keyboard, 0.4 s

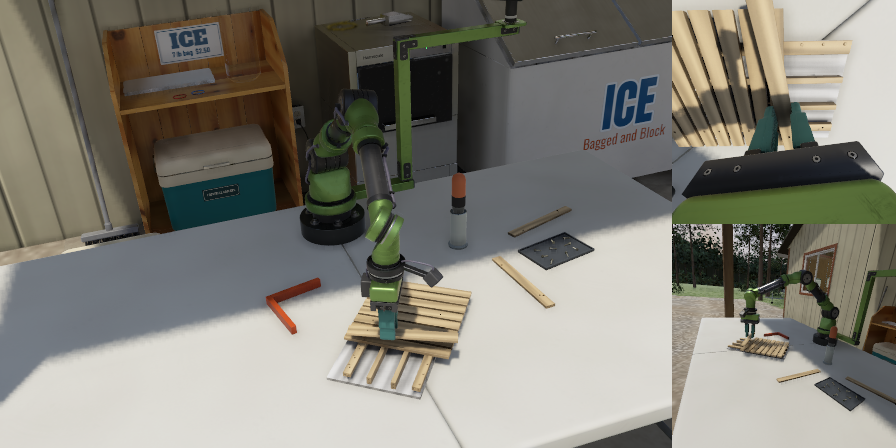R 39 791 999, -1 100 0, -20 0 -98, 22. Camera 1622, -4 49 87, 100 8 0

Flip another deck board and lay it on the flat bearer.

> a18 f17 s10 e8 x3
